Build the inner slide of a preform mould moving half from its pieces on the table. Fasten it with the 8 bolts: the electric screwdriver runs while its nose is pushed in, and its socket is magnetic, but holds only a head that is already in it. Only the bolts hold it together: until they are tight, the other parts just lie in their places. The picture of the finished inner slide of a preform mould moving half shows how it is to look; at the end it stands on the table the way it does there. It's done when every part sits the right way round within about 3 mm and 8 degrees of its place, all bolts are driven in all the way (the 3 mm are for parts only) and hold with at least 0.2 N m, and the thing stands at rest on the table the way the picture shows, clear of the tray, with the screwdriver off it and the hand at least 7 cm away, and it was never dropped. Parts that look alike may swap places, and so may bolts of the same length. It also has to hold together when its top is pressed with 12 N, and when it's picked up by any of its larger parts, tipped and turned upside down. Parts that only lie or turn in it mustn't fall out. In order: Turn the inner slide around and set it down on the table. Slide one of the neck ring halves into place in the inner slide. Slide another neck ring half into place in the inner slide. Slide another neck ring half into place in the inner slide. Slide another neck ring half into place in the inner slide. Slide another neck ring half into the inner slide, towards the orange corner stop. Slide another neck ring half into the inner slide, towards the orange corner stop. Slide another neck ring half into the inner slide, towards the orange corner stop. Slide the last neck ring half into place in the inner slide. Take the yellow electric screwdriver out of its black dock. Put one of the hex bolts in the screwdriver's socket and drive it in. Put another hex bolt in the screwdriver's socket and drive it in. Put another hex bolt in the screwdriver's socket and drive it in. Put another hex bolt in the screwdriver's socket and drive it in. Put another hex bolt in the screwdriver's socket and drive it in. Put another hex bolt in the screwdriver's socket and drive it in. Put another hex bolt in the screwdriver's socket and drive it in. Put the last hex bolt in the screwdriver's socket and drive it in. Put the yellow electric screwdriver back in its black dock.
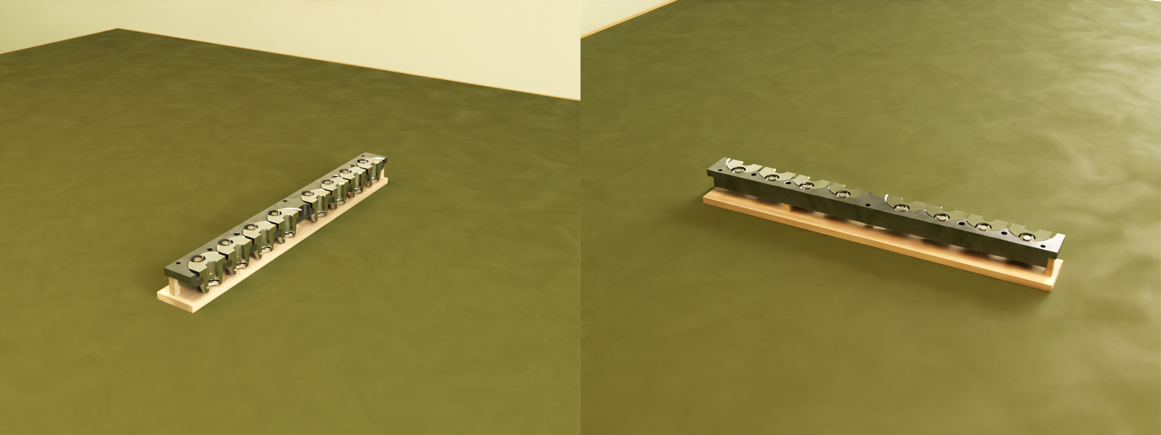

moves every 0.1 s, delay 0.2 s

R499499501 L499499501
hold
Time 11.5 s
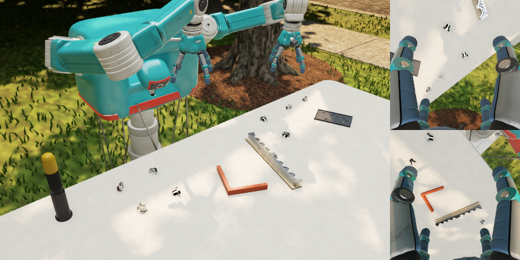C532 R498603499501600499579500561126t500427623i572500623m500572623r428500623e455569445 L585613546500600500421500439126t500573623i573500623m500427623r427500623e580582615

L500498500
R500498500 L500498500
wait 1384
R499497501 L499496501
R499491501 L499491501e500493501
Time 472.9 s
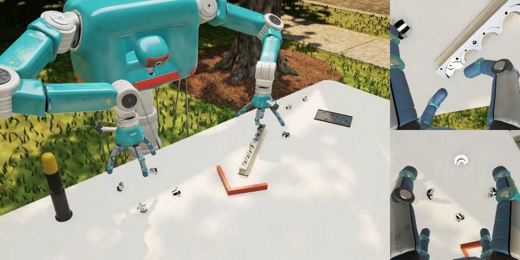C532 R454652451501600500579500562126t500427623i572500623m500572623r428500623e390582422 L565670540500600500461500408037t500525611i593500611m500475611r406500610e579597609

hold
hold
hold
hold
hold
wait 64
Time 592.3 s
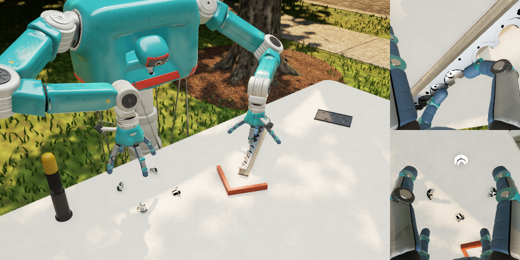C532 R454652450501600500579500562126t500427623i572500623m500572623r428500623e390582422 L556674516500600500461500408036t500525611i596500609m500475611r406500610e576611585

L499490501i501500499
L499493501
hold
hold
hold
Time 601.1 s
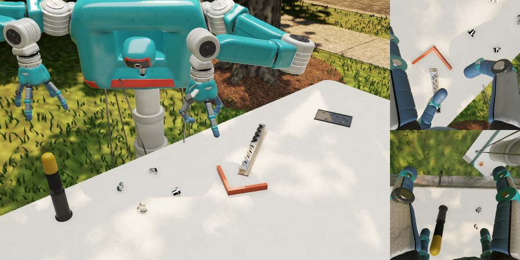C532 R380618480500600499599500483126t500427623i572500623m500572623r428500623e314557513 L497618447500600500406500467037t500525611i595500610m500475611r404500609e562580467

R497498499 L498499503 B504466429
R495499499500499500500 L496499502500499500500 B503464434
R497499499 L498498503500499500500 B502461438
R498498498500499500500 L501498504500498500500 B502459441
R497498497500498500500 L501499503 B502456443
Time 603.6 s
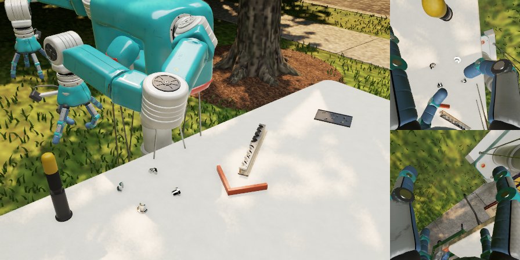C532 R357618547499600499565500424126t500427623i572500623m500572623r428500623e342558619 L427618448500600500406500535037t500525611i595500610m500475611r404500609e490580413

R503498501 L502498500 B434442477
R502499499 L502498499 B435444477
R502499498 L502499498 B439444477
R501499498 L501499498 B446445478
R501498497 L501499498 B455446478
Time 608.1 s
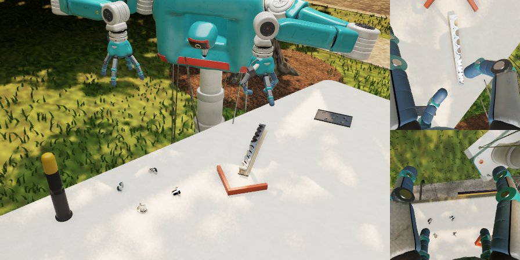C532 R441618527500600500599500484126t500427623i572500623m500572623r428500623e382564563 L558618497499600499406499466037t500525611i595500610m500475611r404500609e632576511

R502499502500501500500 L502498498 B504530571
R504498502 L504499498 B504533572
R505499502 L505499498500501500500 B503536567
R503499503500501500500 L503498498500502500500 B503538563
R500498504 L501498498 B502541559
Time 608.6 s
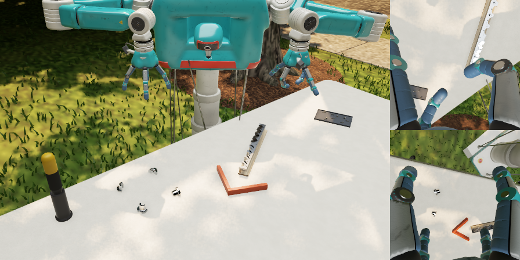C532 R467618504500600500599500516126t500427623i572500623m500572623r428500623e399565517 L587618512500600499422499438037t500525611i595500610m500475611r404500609e652575551

R501498504500502500500 L502499497500502500500 B502544557
R502499504 L503499498 B501546557
R503499503 L504498499 B501549553
R501499503500501500500 L502498498500501500500 B501552547
R498498504500502499500 L501499497500502500500 B501554542
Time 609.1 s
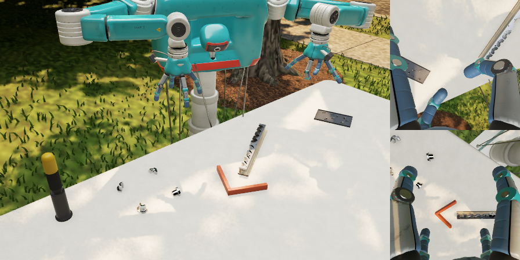C532 R493618492500600500591500542126t500427623i572500623m500572623r428500623e424565483 L607618532500600499441499420037t500525611i595500610m500475611r404500609e656575588

R497498504500503499500 L501499495500502500500 B500556538
R497499504 L501499495500502500500 B499558532
R496499504500502500500 L500498495500503499500 B498560526
R494498503500503500500e496495501 L500498494500503499500 B498562520
R494498502500503500500 L499498493500503500500 B498563515
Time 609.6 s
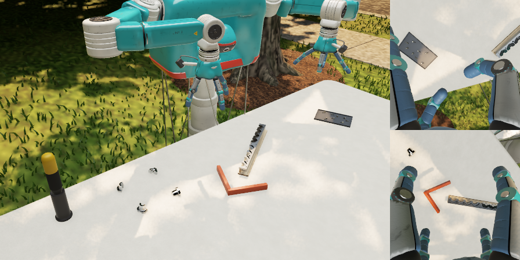C532 R514618487501600500582500558126t500427623i572500623m500572623r428500623e447565463 L619618547500600499457499410037t500525611i595500610m500475611r404500609e653576612

R494499502500502500500 L499499493 B497565509
R492500503500502500500 L499500493500502500500 B497566502
R492498503500503500500 L498497494500503500500 B496566503
R496498503 B496567503
R498498503
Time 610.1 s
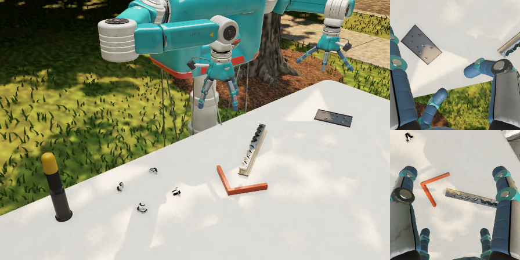C532 R519618486501600500580500561126t500427623i572500623m500572623r428500623e452563458 L622618550500600500460500409037t500525611i595500610m500475611r404500609e652575615

R503498502500499500500 L501499505500499500500
L501499506
R502499501499499500500 L500499504
R497499501499500500500 L498499498
R492499500500502500500 L497498492500502499500
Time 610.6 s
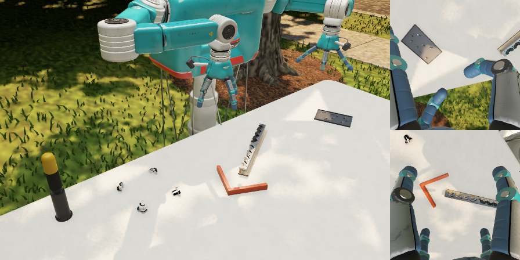C532 R520618487500600500579500561126t500427623i572500623m500572623r428500623e455563456 L622618553500600500461500408037t500525611i595500610m500475611r404500609e651575619

R492498500 L498498492
R496498501 L498499498500501500500
R503498502500499500500 L500499506500499500500
R507499501500498500500 L502499509499498500500
R498499500500501500500 L500499498500501500500 B500500496
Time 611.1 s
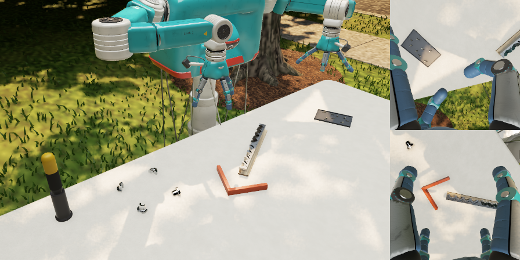C532 R516618488500600500581500558126t500427623i572500623m500572623r428500623e451563458 L620618549500600500457500410037t500525611i595500610m500475611r404500609e651576615

R490499500500503500500 L497499490501503500500
R490499500 L495498490
R499498501 L498498500
R504497502500499500500 L502498506499499500500
R503498501 L501498505
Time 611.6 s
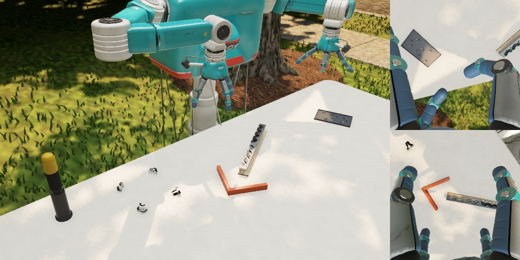C532 R515618487500600500582500557126t500427623i572500623m500572623r428500623e449563459 L620618547501600501456501410037t500525611i595500610m500475611r404500609e651576612

hold
R500498500
hold
hold
hold
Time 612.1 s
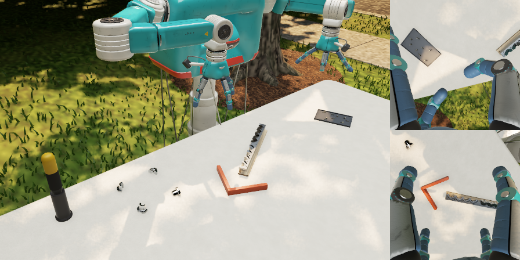C532 R516618488500600500581500558126t500427623i572500623m500572623r428500623e450563459 L621618549500600500457500410037t500525611i595500610m500475611r404500609e651576614

L500498501
hold
hold
hold
hold
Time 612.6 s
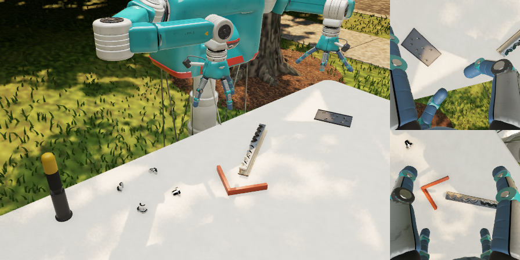C532 R516618488500600500581500558126t500427623i572500623m500572623r428500623e450563459 L621618549501600500457500410037t500525611i595500610m500475611r404500609e651576614

hold
R500498501
hold
hold
hold
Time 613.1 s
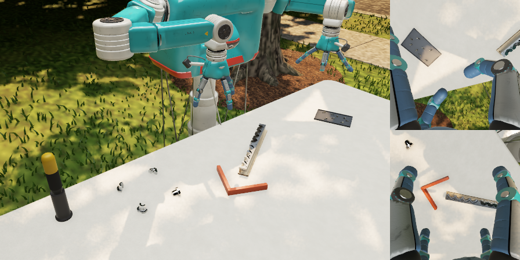C532 R516618488500600500581500558126t500427623i572500623m500572623r428500623e450563459 L621618549501600500457500410037t500525611i595500610m500475611r404500609e651576614

hold
hold
hold
hold
hold
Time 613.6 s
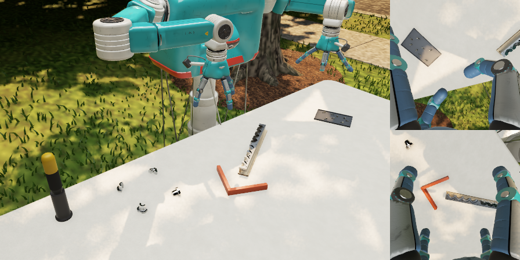C532 R516618488500600500582500558126t500427623i572500623m500572623r428500623e450563459 L621618549501600500457500410037t500525611i595500610m500475611r404500609e651576613

hold
hold
hold
hold
hold
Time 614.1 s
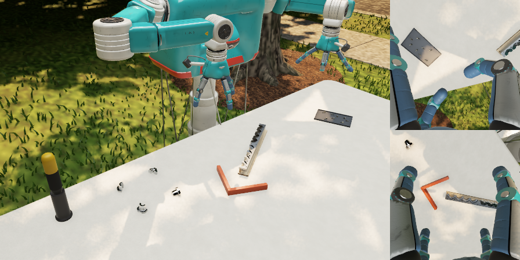C532 R516618488500600500581500558126t500427623i572500623m500572623r428500623e450563459 L621618549501600500457500410037t500525611i595500610m500475611r404500609e651576613

hold
hold
hold
hold
hold
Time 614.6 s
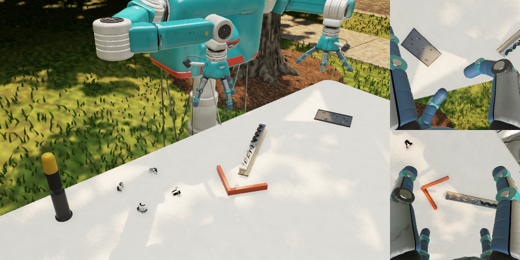C532 R516618488500600500582500558126t500427623i572500623m500572623r428500623e450563459 L621618549501600500457500410037t500525611i595500610m500475611r404500609e651576613

hold
hold
hold
hold
hold
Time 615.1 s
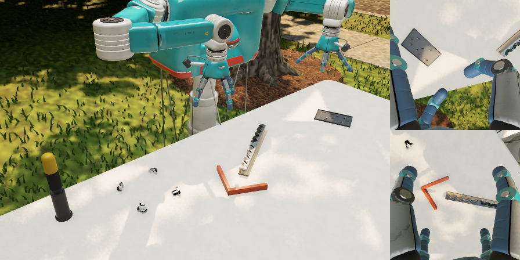C532 R516618488500600500582500558126t500427623i572500623m500572623r428500623e450563459 L621618549501600500457500410037t500525611i595500610m500475611r404500609e651576613

hold
hold
hold
hold
hold
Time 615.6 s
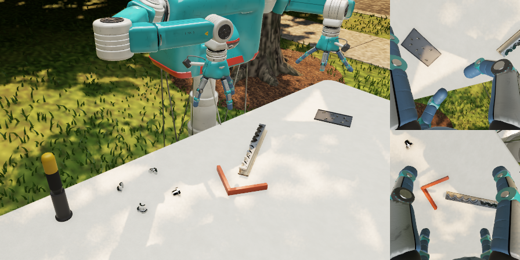C532 R516618488500600500582500558126t500427623i572500623m500572623r428500623e450563459 L621618549501600500457500410037t500525611i595500610m500475611r404500609e651576613

hold
hold
hold
hold
hold
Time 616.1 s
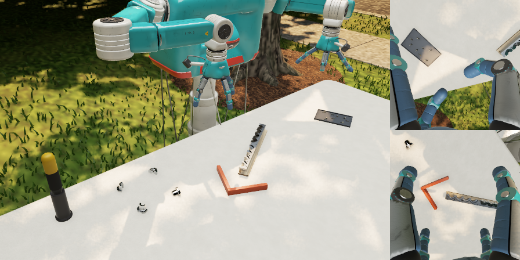C532 R516618488500600500582500558126t500427623i572500623m500572623r428500623e450563459 L621618549501600500457500410037t500525611i595500610m500475611r404500609e651576613

hold
hold
hold
hold
hold
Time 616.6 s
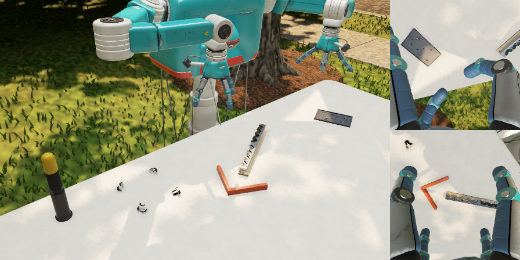C532 R516618488500600500582500558126t500427623i572500623m500572623r428500623e450563459 L621618548501600500457500410037t500525611i595500610m500475611r404500609e651576613

hold
hold
hold
hold
hold
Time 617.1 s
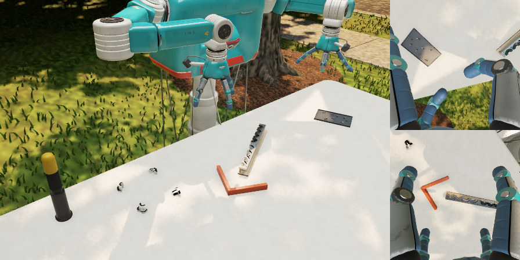C532 R516618488500600500582500558126t500427623i572500623m500572623r428500623e450563459 L621618548501600500457500410037t500525611i595500610m500475611r404500609e651576613

hold
hold
hold
hold
hold
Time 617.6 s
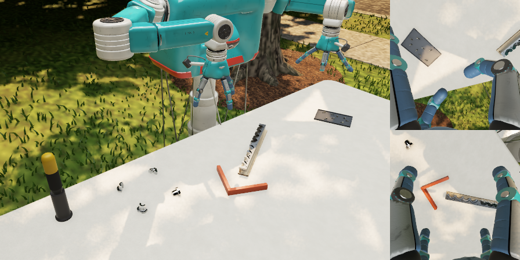C532 R516618488500600500582500558126t500427623i572500623m500572623r428500623e450563459 L621618548501600500457500410037t500525611i595500610m500475611r404500609e651576613

Ri502500499r498500499
Ri508500496r492500496
Ri516500491r484500491
Ri516500491r484500491
Ri514500491r486500491
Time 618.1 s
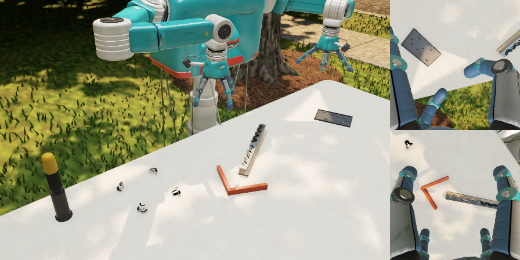C532 R516618488500600500582500558126t500427623i576500622m500572623r424500622e450563459 L621618548501600500457500410037t500525611i595500610m500475611r404500609e651576613

Ri510500493r490500493
Ri508500494r492500494
hold
hold
hold
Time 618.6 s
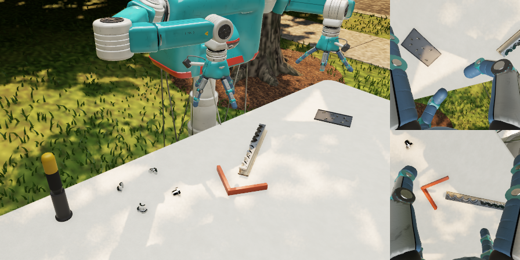C532 R516618488500600500582500558126t500427623i595500610m500572623r405500610e450563459 L621618548501600500457500410037t500525611i595500610m500475611r404500609e651576613

hold
R500499500t500502500m500499500
R496502499499501500500t500504501m500495502
R491507498499504500500t500510503i498500502m500485504r502500502
R483514496500509500500t500518504i495500504m500473505r505500504
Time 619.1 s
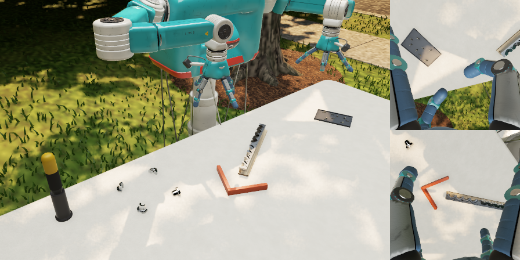C532 R515618488500600499582500557126t500429623i596500608m500571624r404500608e449563459 L621618548500600500457500410037t500525611i595500610m500475611r404500609e651576613

R475522495500513500500t500525503i493500505m500462502r507500505
R468528494500516500500i494500505r506500505
R464531493500518500500t500517499i495500504m500474496r505500504
R463532492500519500500t500510497i494500504m500488495r506500504
R464533492500519500500t500520491m500481488
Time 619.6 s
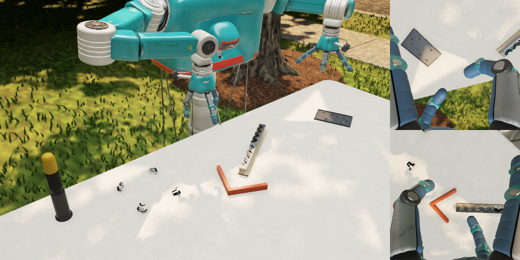C532 R502632484500600500594500535062t500456627i590500614m500532627r410500614e434567463 L621618548500600500457500410037t500525611i595500610m500475611r404500609e651576613

R464534493500519500500t500515492i494500504m500488491r506500504 L500499501
R464534493499519500500t500519491i494500503m500484489r506500503
R464533492499520500500t500492500i511500492m500512494r489500492
R465531492500520500500t500492496i510500492m500512496r487500490
R466531492500518500500t500493494i511500492m500516498
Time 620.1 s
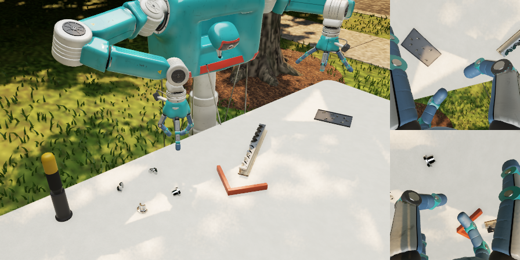C532 R482651480500600499600500499022t500478618i583500618m500513614r417500618e416569471 L621618549500600500457500410037t500525611i595500610m500475611r404500609e651576614

R467531493500517500500t500500494i507500494m500506499
R473529495500514500500t500502496
R481526496500510500500t500502500i503500498m500496498
R489522497499506500500t500502501i498500502m500489494r503500503 L500498501
R494519499499503500500t500508498i495500504m500482490r505500504
